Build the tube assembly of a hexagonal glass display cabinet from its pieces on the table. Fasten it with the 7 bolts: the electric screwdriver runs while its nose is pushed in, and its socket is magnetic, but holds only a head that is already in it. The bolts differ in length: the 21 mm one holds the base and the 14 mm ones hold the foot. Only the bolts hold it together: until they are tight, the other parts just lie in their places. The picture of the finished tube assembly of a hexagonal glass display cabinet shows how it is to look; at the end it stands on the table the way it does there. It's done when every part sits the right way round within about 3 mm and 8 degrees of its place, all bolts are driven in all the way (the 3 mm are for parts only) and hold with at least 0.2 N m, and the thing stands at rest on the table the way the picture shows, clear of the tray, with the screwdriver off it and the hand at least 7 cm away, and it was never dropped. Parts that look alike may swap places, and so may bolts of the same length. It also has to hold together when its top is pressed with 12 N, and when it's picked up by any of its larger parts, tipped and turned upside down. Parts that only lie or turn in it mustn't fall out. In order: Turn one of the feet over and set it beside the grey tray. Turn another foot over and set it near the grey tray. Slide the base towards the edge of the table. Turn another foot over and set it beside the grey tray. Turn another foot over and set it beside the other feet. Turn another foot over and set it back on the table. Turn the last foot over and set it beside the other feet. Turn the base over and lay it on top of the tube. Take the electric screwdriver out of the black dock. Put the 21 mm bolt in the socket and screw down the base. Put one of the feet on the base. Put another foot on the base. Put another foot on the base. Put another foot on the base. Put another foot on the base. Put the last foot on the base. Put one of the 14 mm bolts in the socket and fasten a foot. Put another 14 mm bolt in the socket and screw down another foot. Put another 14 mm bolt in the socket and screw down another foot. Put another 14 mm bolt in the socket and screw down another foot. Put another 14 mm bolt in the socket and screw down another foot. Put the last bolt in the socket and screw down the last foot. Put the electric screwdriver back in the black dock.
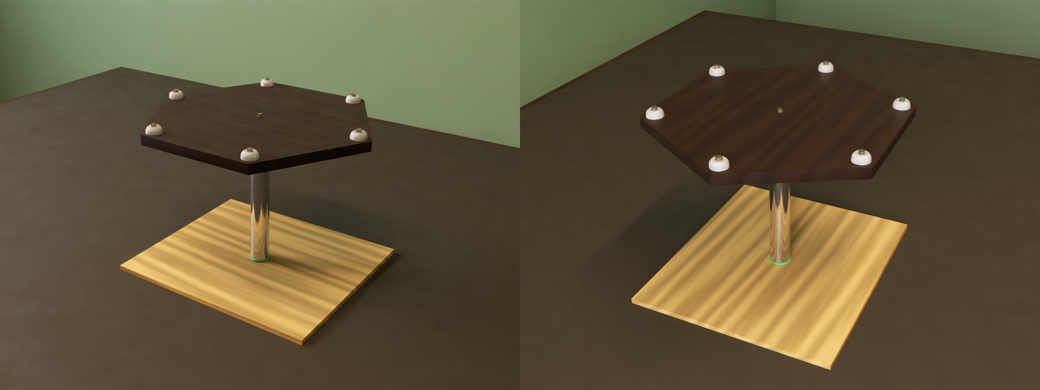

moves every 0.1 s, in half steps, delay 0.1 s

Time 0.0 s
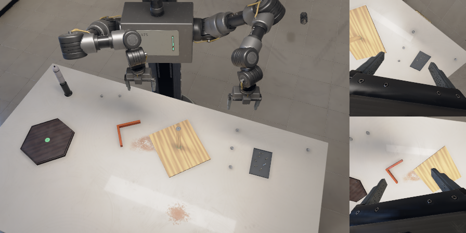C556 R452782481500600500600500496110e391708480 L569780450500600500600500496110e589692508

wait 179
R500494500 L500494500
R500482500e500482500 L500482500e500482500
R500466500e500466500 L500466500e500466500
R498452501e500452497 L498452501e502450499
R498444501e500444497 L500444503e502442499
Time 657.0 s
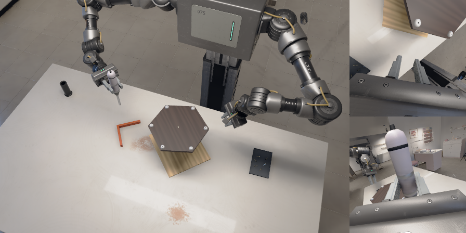C556 R431750455560500420420499440034e392717569 L550795442468592525464464586030e632728410

L544518498515438477500
L545518495514436479500
L543520493514436479500
L542522492514434479500e526498510
L542524489512434480500
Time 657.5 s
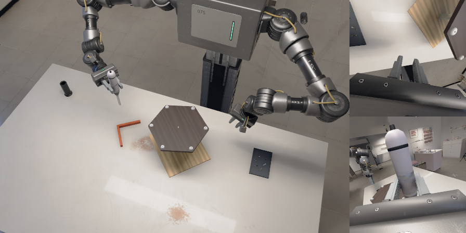C556 R431750455560500420420499440034e392717569 L562800441474594520416467544026e639728413

L541524485511434481500
L540524483511434481500
L536526481509434480500
L534528478508434481500
L534528478507436484500
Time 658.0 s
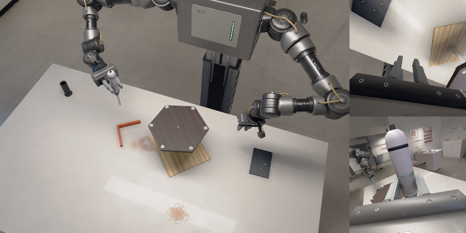C556 R431749455560500420420499440034e392717569 L572806437480597516403482487026e645728416

L532528476506436485500
L531528475506436485500e513502507
L531530472506436485500
L532530469504434486500
L532532469504432486500
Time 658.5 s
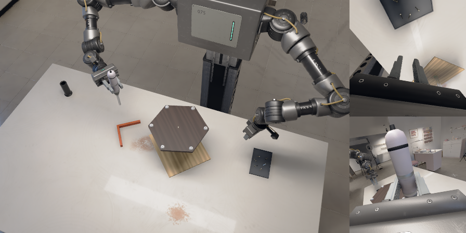C556 R431750455560500420420499440034e392717569 L579812432484598512420495440026e649729418

L530534468503432487500
L528536465501432486500
L527536463500432487500
L524534460500432487500
L524536460500432490500e497508500
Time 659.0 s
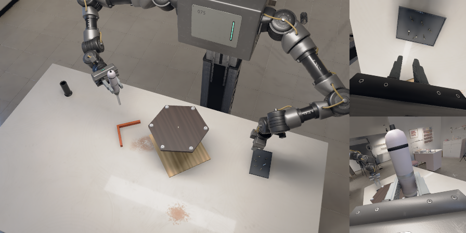C556 R431749455560500420420499440034e392717569 L587822422491599507473504404026e650732421

L526540456500432490500
L525540454498432491500
L520538455498436491500
L516538456497440493500
L516544459495444494500
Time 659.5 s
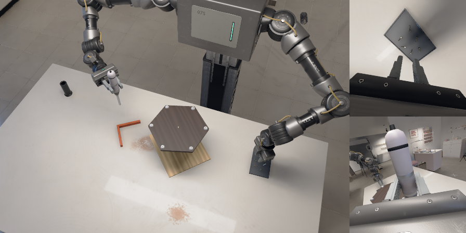C556 R431749455560500420420499440034e392718569 L592831412496600503527504404026e649736421

L512546467496456495500
L510546477497472497500
L506538485497484497500
L503528495
L502516499
